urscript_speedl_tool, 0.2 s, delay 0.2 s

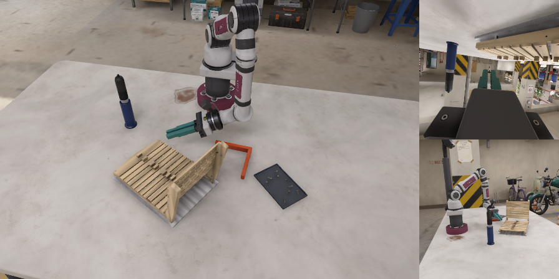R -133 670 703, -95 32 -7, 9 4 -100, 6. Camera 765, 0 70 71, 100 1 0

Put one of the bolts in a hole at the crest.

speedl(in_tool([0.057, -0.027, 0.046, -0.02, -0.13, 0.06]), a=5)
rq_move(239)
